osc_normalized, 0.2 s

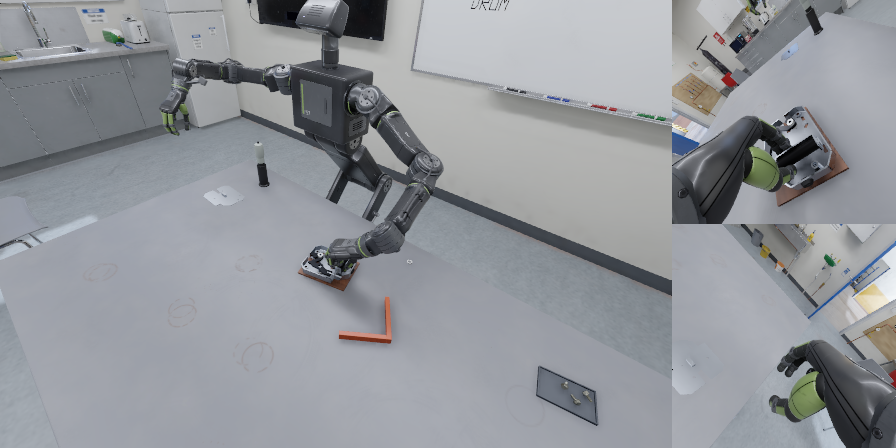R 467 -378 243, 0 0 -100, 97 25 0, 37, tips 15 21 124, 24 73 125, 6 73 125, -10 40 66, -21 39 59. L 448 431 39, 5 -14 -99, -26 95 -15, 14, tips 16 -31 124, 25 -60 126, 7 -61 125, -10 -43 56, -22 -42 51. Base. Camera 945 834 714, -59 -50 -63, -66 75 2

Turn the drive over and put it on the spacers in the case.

[0.000, 0.000, 0.000, 0.000, 0.000, 0.000, 0.24, 0.000, 0.000, 0.000, 0.000, 0.000, 0.000, 0.000, 0.000, 0.000, 0.000, 0.000, 0.000, 0.000, 0.000, 0.000, -0.002, 0.000, -0.020, -0.017, 0.002, 0.003, 0.99, 0.000, 0.000, 0.000, 0.000, 0.000, 0.000, 0.000, 0.000, 0.000, 0.000, 0.000, 0.000, 0.000, 0.000, 0.000, 0.000, 0.000, 0.000]
